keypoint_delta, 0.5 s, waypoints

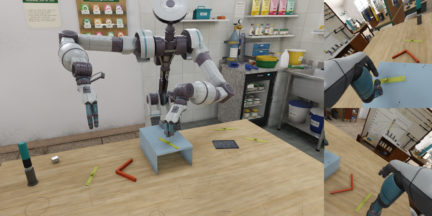R -344 443 988, 0 100 0, 33 0 -94, 119, tips 21 -13 152, 30 130 154, 6 130 154. L 45 567 1036, -1 100 -2, 43 2 90, 2, tips 24 -42 133, 27 -75 135, 9 -54 93. Base. Camera 752, 0 37 93, 100 1 0

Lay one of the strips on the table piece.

R500500500500500500500500500i500500500m500500500 L501517491503501496488499495t500500501i500500500m500500500
